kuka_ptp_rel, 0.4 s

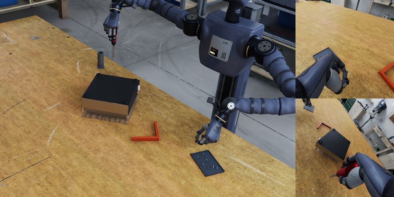R joints 75 101 -57 101 110 -77 -26, 398 -513 278, -5 -5 -100, 88 47 -7, 22, tips 15 27 124, 23 63 125, 6 63 125, -10 43 56, -22 42 51. L joints 55 60 -73 115 39 -56 118, 548 196 59, 19 -62 -76, -78 -57 27, 0, tips 18 -39 106, 19 -51 108, 6 -45 63, -10 -43 56, -22 -42 51. Torso joints 621. Base. Camera 1741 875 1152, -64 -53 -55, -67 74 6

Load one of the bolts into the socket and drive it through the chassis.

R: PTP_REL {A1 -0.61, A2 -7.69, A3 4.67, A4 9.11, A5 -7.32, A6 -0.41, A7 17.51}
R: GRIP(7.1)
L: PTP_REL {A1 -0.63, A2 0.50, A3 0.31, A4 -3.02, A5 11.14, A6 16.74, A7 -10.78}
